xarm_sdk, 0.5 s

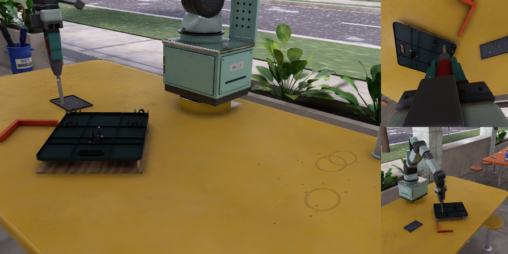R 497 -149 239, 1 11 -99, -27 -96 -10, 35. Camera 1030 854 479, -69 -61 -39, -67 74 2
arm.set_servo_cartesian([497.0, -148.8, 238.9, -174.0, 1.1, -15.6])
arm.set_gripper_position(320)

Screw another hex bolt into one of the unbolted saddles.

arm.set_servo_cartesian([524.0, -92.8, 228.0, -179.8, -0.4, -6.5])
arm.set_gripper_position(230)
